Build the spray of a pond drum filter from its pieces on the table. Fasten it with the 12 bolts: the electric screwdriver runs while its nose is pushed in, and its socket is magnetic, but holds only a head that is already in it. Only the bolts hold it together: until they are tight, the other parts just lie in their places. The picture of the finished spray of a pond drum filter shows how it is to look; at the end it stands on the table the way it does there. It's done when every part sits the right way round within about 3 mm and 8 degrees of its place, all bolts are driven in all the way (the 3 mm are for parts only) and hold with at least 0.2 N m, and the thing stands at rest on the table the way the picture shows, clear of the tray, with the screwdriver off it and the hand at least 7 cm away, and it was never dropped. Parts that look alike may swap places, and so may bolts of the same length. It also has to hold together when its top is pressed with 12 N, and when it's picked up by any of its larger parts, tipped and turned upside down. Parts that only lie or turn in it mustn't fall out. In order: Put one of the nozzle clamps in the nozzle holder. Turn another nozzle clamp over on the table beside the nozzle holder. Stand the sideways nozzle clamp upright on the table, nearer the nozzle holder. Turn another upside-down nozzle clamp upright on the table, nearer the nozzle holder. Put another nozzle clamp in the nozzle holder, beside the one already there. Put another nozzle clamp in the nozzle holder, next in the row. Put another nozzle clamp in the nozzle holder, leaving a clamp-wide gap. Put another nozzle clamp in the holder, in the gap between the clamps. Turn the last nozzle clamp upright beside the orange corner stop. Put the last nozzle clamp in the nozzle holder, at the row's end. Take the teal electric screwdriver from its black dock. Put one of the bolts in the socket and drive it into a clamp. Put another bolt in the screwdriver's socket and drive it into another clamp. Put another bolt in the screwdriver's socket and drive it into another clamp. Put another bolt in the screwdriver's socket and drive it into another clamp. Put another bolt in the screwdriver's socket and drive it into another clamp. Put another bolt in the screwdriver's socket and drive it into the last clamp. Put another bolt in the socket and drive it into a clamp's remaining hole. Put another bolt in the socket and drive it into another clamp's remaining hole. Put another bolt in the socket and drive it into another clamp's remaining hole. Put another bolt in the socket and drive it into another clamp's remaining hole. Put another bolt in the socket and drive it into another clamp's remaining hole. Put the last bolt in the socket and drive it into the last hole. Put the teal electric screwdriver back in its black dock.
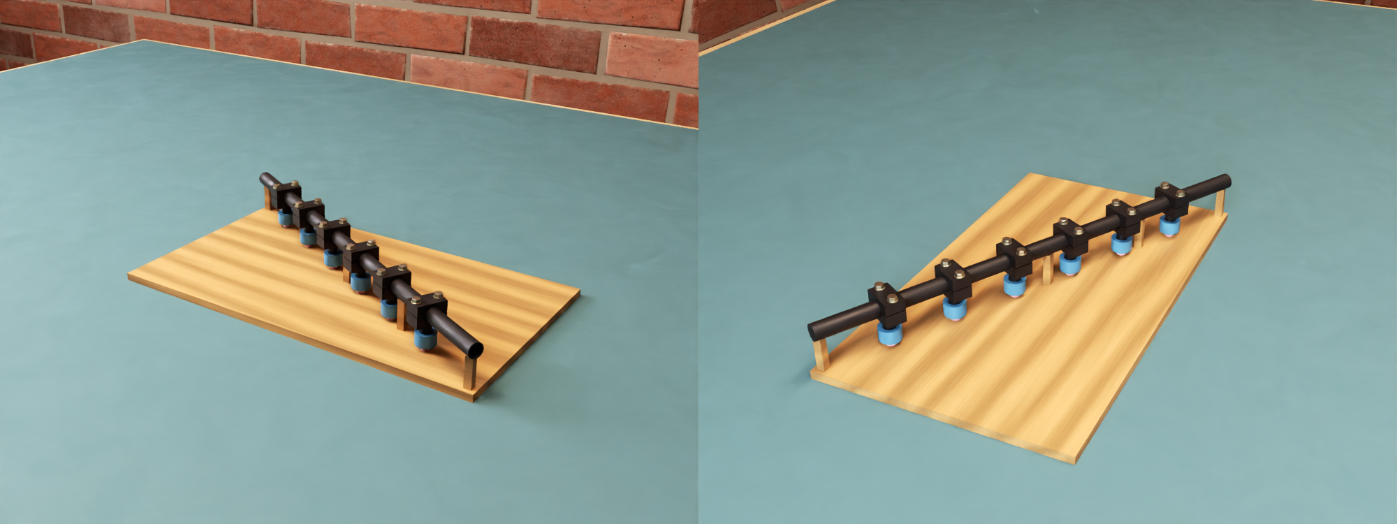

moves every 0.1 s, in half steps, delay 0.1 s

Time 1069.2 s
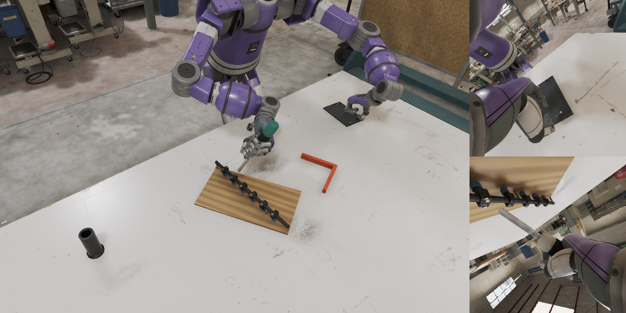C544 R508654425428473436555533424000t535564603i520537568m505537568r491534561e462635489 L627699524498600502553503415001t517465607i519441608m506457574r490459566e631633568

L511518509
Rm501508492 L513520509
Ri502509489r499509492 L507520504
L502516501
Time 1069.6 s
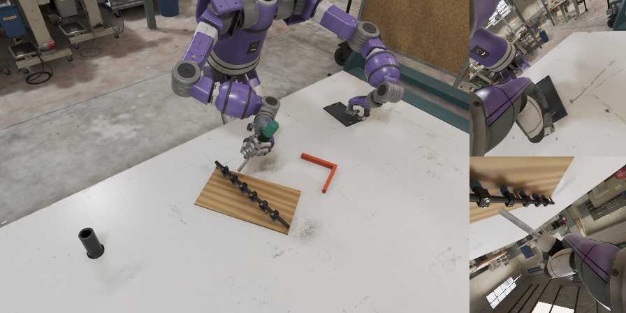C544 R508654425428473436555533424000t535564603i520537568m505537568r491534561e462635489 L629702525498600502553503415001t517465607i519441608m506457574r490459566e631634569

L500512500
L500506500
hold
hold
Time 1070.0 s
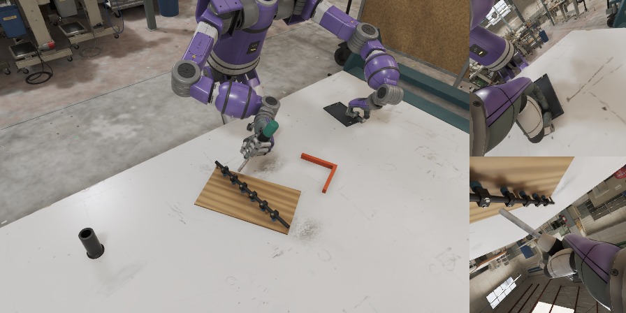C544 R508654425428473436555533424000t535564603i520537568m506537567r490534561e462635489 L630704525499600502553503415001t517465606i519441608m506457574r490459566e630635569

Rm499508492
Ri501509489
hold
Lt500501502
hold
Lt500502502
L501502502
hold
Lt501502502
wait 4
Ri500509489m500508492
hold
Lt501500500i500501500
Ri501509489r499510493 L500504500t500497499i500503499m500500498r500500498
Lt501495498i501505498m500500497r500500497
Lm500500497r500500497
